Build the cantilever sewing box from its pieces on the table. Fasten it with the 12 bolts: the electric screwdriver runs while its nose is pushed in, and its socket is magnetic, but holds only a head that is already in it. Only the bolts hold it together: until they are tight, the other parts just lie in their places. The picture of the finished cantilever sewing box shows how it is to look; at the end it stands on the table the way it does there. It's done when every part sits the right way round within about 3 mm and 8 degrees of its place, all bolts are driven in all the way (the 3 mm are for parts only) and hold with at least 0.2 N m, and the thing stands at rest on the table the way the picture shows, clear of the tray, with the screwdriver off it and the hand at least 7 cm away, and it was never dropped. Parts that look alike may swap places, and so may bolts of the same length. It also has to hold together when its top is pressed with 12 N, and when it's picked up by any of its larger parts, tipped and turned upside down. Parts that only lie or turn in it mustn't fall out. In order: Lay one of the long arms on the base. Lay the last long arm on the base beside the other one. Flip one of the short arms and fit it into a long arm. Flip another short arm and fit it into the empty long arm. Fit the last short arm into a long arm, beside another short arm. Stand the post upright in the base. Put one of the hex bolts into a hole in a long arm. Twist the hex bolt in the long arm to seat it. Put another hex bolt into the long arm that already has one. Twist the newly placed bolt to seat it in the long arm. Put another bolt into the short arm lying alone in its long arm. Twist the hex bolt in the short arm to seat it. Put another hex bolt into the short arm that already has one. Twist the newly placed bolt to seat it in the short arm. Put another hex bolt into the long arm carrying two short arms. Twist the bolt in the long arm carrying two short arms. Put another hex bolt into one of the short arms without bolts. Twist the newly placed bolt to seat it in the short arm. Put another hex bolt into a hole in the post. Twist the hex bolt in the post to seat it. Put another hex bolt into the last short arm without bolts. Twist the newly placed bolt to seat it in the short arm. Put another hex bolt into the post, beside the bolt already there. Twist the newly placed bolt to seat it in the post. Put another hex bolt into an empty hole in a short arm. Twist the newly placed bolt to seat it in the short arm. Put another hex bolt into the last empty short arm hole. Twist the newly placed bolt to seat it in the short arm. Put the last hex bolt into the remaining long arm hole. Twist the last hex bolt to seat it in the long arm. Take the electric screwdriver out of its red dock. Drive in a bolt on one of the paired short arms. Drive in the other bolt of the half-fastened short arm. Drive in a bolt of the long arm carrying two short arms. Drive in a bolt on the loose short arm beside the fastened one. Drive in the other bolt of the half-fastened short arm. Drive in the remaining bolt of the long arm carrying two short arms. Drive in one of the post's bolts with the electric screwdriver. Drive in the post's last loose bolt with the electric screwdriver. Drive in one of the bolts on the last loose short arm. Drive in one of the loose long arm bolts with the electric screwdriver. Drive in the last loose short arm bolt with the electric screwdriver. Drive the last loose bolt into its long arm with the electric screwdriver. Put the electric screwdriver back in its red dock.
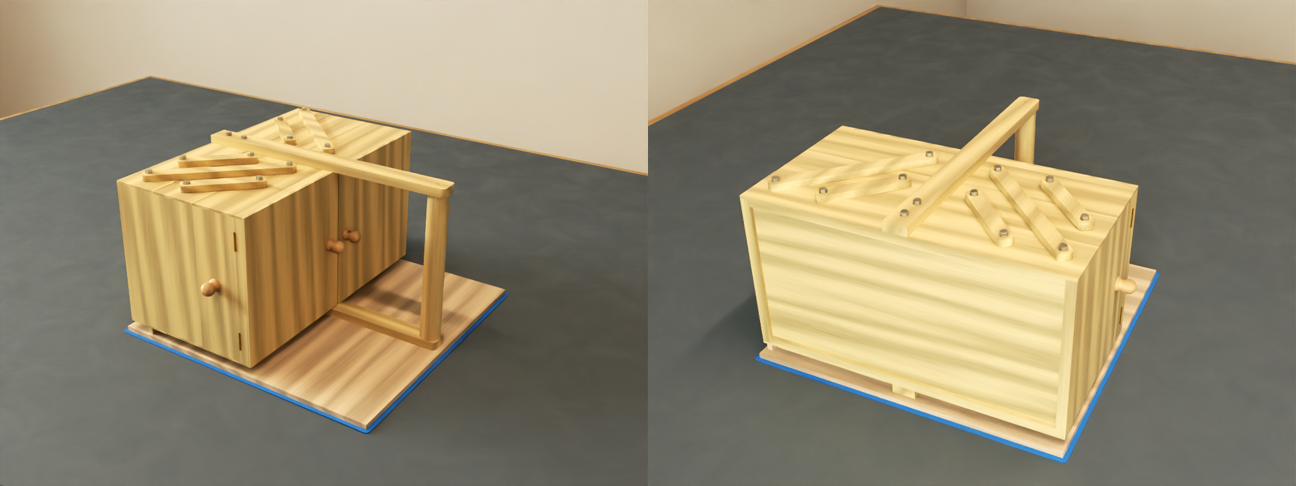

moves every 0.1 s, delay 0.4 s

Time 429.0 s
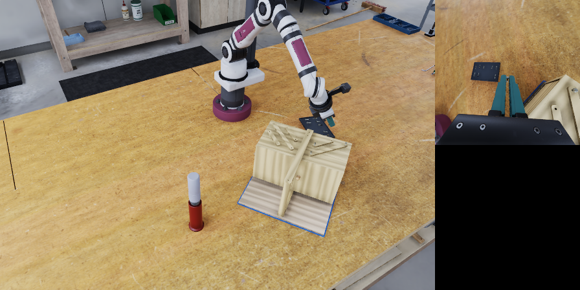C542 R599680480550578537524528407006

R494498475493507484500
R495505481496505491500
R498509490498503496500
R500510497
R500507500
